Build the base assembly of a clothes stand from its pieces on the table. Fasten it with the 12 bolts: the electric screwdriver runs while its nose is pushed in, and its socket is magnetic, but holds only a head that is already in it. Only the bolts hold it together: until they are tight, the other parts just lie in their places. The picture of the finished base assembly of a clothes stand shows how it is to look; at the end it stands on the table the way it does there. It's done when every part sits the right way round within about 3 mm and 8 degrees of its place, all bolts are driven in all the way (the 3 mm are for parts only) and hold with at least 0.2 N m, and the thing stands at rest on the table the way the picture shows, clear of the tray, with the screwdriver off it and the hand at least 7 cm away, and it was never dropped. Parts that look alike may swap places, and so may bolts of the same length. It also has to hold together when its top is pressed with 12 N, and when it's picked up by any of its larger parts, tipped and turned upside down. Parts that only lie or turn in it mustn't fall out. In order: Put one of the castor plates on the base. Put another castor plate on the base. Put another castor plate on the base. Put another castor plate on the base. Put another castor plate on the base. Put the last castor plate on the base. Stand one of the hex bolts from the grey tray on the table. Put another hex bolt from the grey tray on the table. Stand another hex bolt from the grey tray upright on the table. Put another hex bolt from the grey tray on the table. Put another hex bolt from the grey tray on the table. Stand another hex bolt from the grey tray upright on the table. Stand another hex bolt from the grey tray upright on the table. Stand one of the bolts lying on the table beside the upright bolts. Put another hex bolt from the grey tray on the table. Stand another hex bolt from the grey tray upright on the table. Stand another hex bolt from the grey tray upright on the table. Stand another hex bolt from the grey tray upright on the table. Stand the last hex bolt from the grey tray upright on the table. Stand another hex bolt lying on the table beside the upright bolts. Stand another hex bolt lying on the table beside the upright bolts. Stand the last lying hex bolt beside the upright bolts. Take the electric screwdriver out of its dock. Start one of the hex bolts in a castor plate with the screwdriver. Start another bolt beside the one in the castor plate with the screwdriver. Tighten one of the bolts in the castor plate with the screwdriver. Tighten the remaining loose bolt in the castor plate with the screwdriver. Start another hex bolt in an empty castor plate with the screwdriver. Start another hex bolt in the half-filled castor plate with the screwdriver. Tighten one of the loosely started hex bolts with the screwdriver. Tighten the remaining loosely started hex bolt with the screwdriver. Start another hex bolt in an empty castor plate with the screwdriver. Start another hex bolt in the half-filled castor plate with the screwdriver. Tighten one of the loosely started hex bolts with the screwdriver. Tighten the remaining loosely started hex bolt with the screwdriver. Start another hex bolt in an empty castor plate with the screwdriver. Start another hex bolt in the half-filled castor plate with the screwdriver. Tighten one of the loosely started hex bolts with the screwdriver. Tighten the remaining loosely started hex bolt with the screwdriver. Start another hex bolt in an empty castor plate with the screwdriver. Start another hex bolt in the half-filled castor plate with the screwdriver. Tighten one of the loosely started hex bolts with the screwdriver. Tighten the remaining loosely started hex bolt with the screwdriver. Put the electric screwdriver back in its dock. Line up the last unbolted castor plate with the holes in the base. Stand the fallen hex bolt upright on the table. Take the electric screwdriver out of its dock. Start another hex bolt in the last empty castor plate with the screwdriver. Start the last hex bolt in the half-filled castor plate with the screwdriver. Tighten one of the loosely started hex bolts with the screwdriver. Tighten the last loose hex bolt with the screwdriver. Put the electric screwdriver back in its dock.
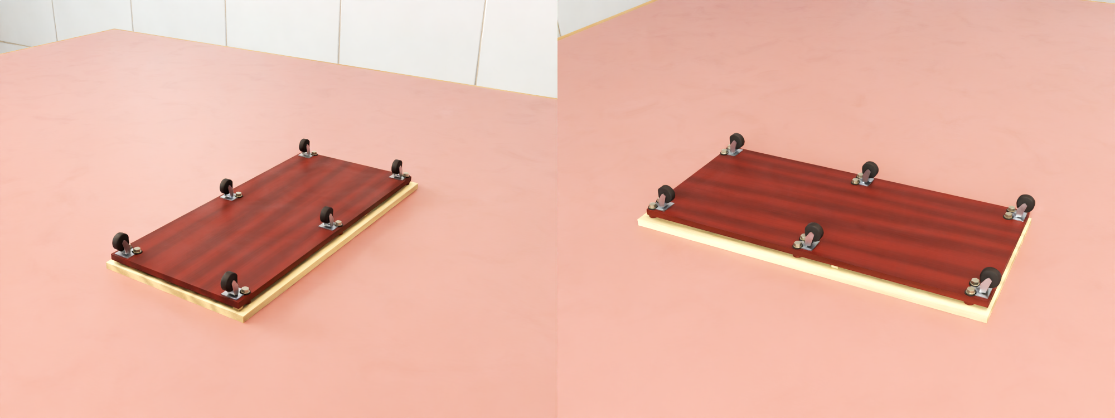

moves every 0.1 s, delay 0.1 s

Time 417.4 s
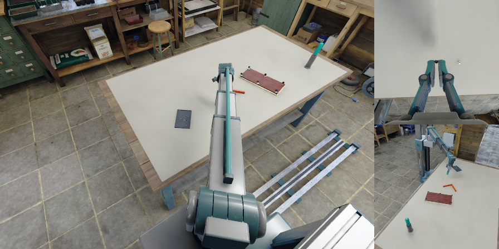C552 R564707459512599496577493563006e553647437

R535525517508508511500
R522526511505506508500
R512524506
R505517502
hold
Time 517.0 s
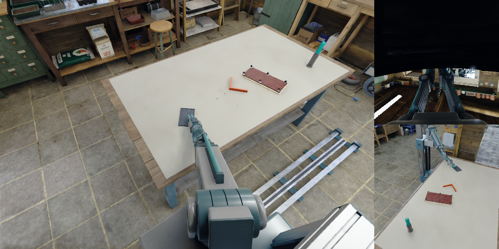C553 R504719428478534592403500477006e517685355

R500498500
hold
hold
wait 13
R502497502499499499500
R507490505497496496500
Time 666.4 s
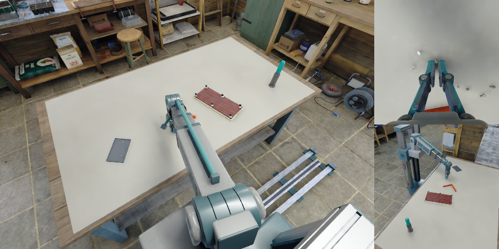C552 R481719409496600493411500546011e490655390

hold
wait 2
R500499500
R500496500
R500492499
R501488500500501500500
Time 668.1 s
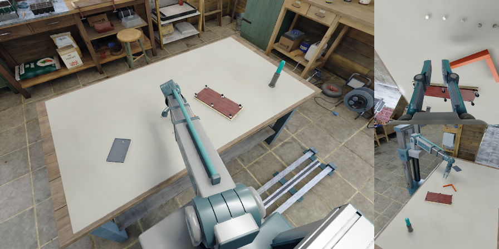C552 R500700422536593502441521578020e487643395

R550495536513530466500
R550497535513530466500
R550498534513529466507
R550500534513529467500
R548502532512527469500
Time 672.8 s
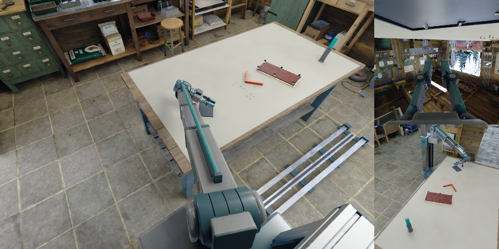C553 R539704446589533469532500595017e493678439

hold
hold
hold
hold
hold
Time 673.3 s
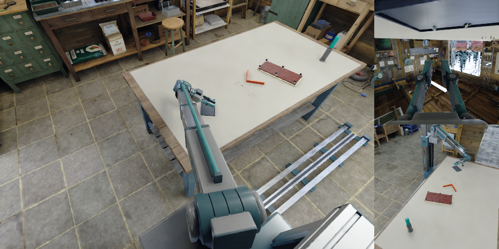C553 R542707448590533470531500595017e495681441

hold
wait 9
R500501500
R498507499
R496514498
R494522498
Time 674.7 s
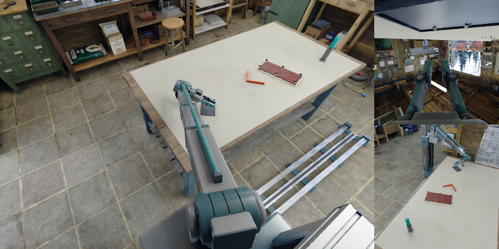C553 R542708448590533470532500595017e495681441

R495525499
R496524500
R498520500
R499513500
hold
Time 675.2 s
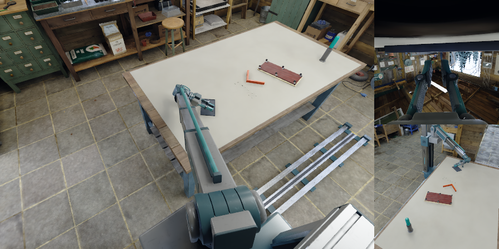C553 R540716447590533470531500595017e493689441

hold
R500501500
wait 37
R500501500500501500493
R500502500
R500504501
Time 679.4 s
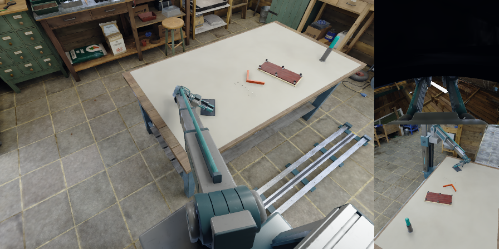C553 R540718447590533470532500595017e493690441

R501505501500500500500
R501505501
R501506501
R501505502
R501505502
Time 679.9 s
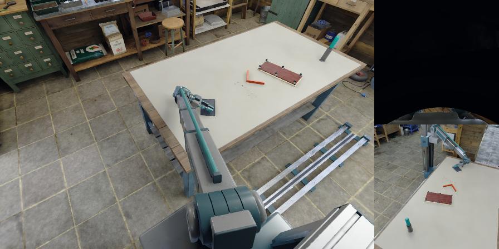C553 R540720448589533470532500595010e494692442

hold
hold
R500502500
hold
R500502500
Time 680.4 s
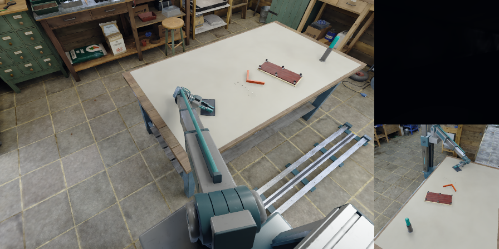C553 R540721448589533470532500595010e494693442

hold
R500501500
R500501500
hold
R500502500
hold
R500500500
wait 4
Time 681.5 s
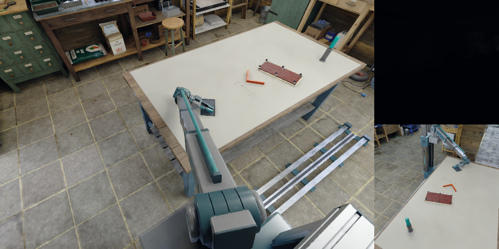C553 R540722448589533470532500595010e494694442

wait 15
R501500500
hold
hold
hold
hold
hold
hold
hold
hold
hold
hold
R500500500500500500490
hold
hold
hold
hold
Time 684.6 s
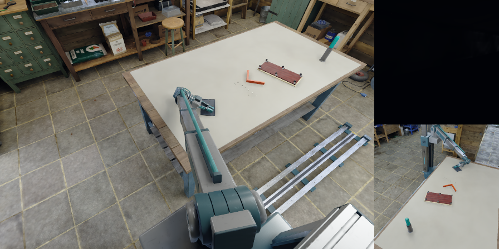C553 R541722448589533470532500595006e494694442

hold
R500499500
R500498500
R500496500
R500493500
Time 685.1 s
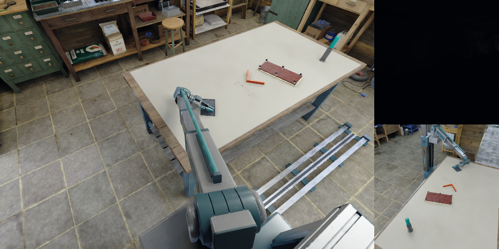C553 R541722448589533470532500595006e494693442

R500490500
R500488500
R500488500
hold
hold
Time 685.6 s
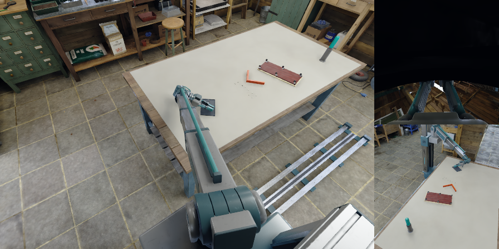C553 R541718448589533470532500595006e494690442

hold
hold
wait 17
R501498501
R505492505502501502500
R511484511505503505500
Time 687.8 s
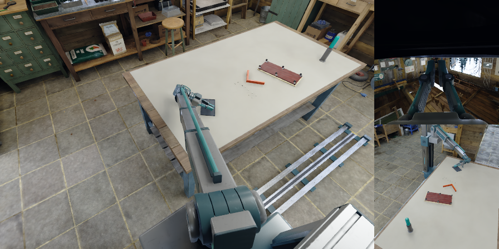C553 R541717448589533470532500595006e494689442

R520477520509506510500
R530475529512508514500
R538479538515509518500
R543486545518511521500
R546492548520512523500
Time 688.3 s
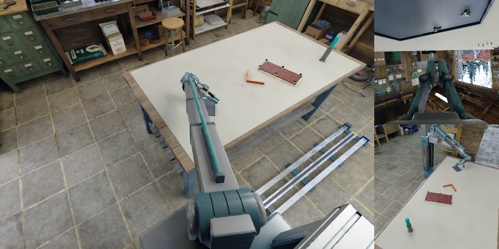C553 R550709458580551468541493591006e505675450

R547496550522513524500
R548499550523514525500
R549501551524514526500
R550501551524514526500
R551502551524514526500
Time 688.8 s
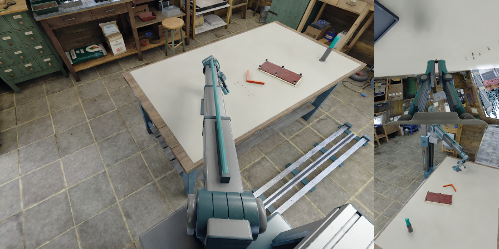C553 R569708477552582475561485578006e535658465

R550503551523514526500
R550505551522513525500
R548508548520512523500
R545512544518511520500
R536519536515509516500
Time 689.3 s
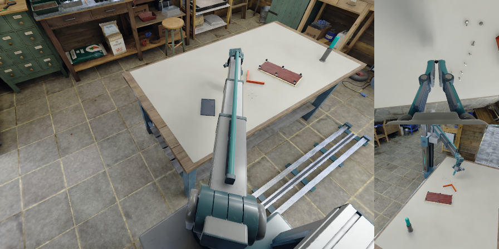C553 R588710497518598496578488561006e569651474

R527524527513507513500
R516526517509505509500
R509524509
R504517504
hold
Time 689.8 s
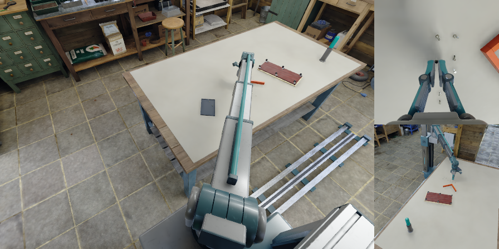C553 R597719506503600509584492553006e588658477

hold
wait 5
R500501500
R500502500
R500503500
R500502501
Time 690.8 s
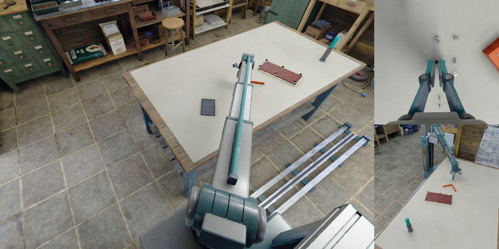C553 R597721506503600509585492553006e588660477

R500502501
hold
R500502500
hold
hold
R500500500
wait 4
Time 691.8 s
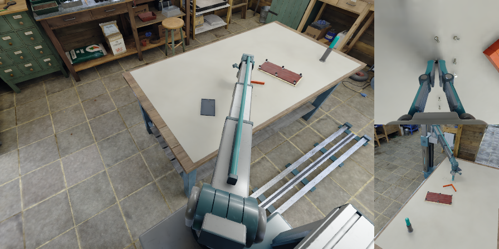C553 R597722506503600509585492553006e588661477

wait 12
R500499500
hold
R500499500500500500514
R500500500500500500509
hold
hold
hold
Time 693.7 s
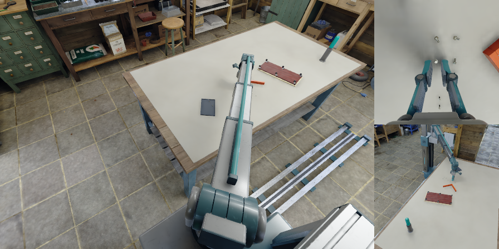C553 R597721506503600509585492553015e588660477

R500498500
R500496500
R500493500
R500491500
R497488497500498499500
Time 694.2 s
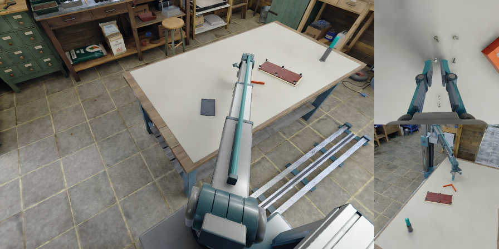C553 R597720507503600509585492553015e588660477

R492487492500495496500
R484489485499490492500
R478492478499485487500
R472495473498480482500
R468497469498475477505
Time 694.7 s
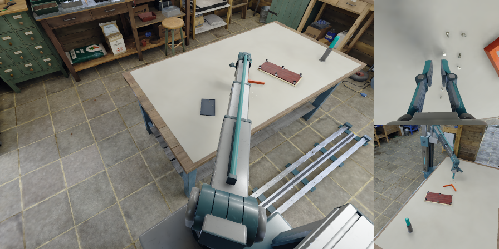C553 R593716502511599509577486562015e582656474

R466498467497471474500
R465499467497469472500
R465498468496467471500
R466498470497467470496
R467498471497467470500
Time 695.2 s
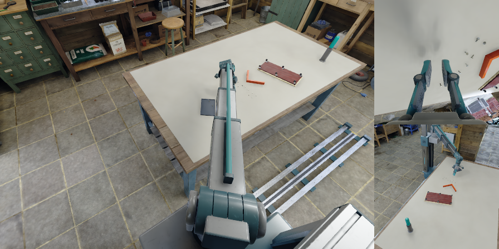C553 R580715489540590516538468587020e556659457

R467499471497467470500
R466499471496466470500
R465500471496466470500
R464500470497466470500
R463500469497467471500
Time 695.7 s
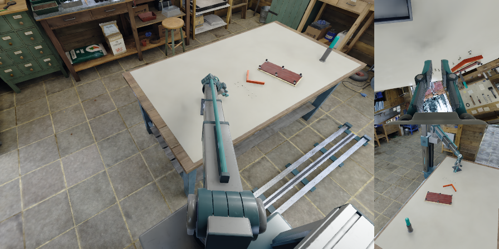C553 R567715478561570536482468593017e533667435

R464499469497468472500
R465500470497470473500
R466502472497473476500
R467503474498476479500
R469503477498479482500
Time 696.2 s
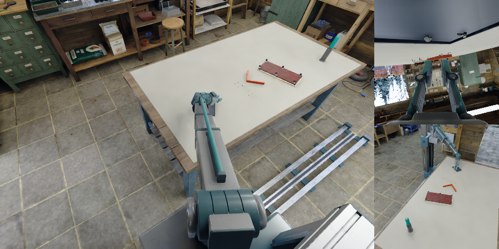C553 R553715466563549560437487576017e519677410

R474504479499483485500
R481508485499488490500
R489512490499492494500
R494512495
hold
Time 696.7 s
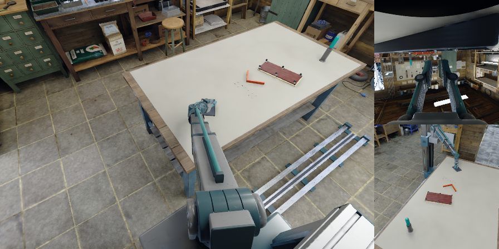C553 R544717460558540572422500563017e514684397

hold
hold
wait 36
R500500500500500499493
R500500499500497499500
R499501498500494499500
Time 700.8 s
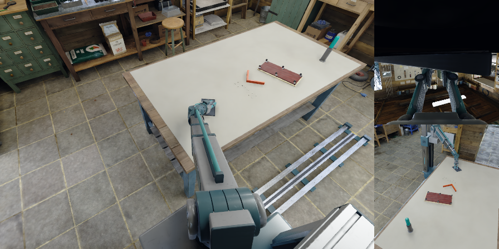C553 R544719459557540572421501562017e514685396

R499502496500491500500
R498502495500490500500
R499503496500492500500
R499504498
R498503500
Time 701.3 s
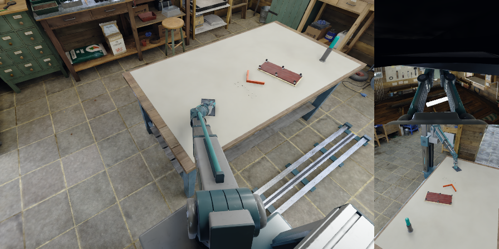C553 R544719458550539577416501554010e517686392

R497502502
R495500502
R495500502
R496500502
hold
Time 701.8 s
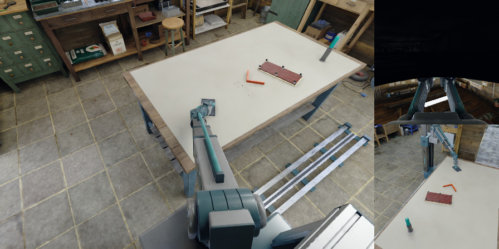C553 R542720458548539578415501552010e516686391

hold
R500500500500500500510
R501499499
R502498499
R502497499
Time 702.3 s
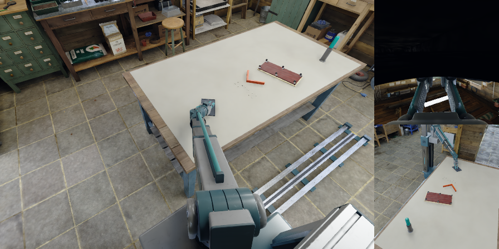C553 R542720459549539578415501552018e516686392

hold
hold
hold
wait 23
R501500499500500500490
R502501498
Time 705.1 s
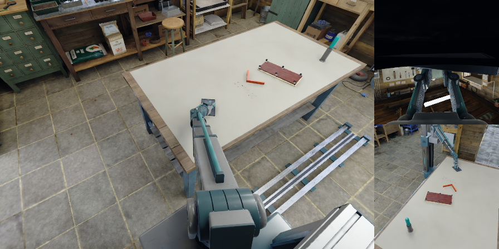C553 R542719458549539578415501552020e516686391

R503502498
R503503499
R501503500
R499502501
R497501502
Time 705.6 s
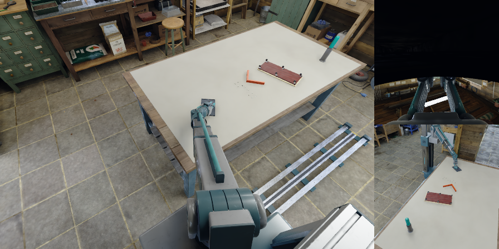C553 R543720458548539578415501552010e517686391

R496500502
R496500502
hold
hold
hold
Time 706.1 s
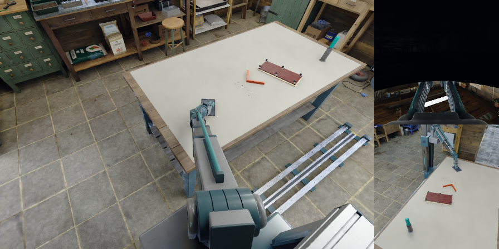C553 R542720459549539578415501552010e516687392

R500500500500500500510
R501498500
R502496499
hold
hold
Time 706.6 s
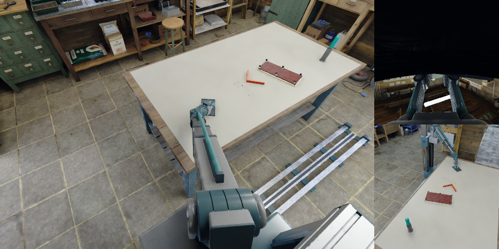C553 R542720459549539578415501552020e516686392

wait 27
R500501500500502500490
R500502500500505500500
R500503500500508500500
R501504500500509500500
R501504500500508500500
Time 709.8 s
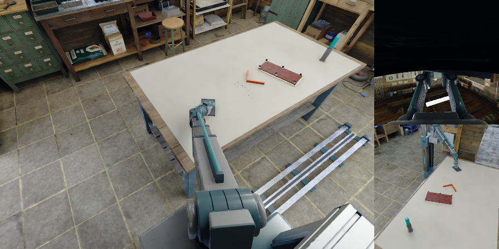C553 R542720458552539576417501556009e515686393

R500503500500506500500
R500502500
R500502500
R500502500
hold
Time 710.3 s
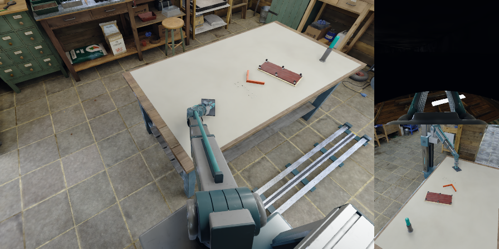C553 R542721458557539572421501562010e512687395

hold
R500501500
R500502500
hold
R500502500
